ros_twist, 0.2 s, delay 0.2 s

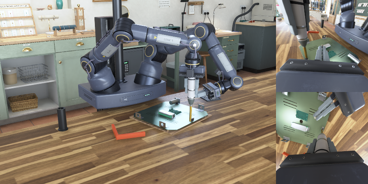R 512 91 172, 0 0 -100, 81 58 0, 35. L 459 152 120, -37 -90 -23, -92 38 0, 2. Base. Camera 1546 -836 614, -81 50 -31, 53 85 -2

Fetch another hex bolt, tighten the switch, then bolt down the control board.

right_twist: {linear: {x: 0.002, y: 0.001, z: 0.077}, angular: {x: 0.00, y: 0.00, z: 0.00}}
right_gripper: {position: 0.000}
left_twist: {linear: {x: 0.002, y: 0.001, z: -0.001}, angular: {x: 0.00, y: 0.00, z: 0.00}}
left_gripper: {position: 0.000}
cmd_vel: {linear: {x: 0.000, y: 0.000}, angular: {z: 0.00}}
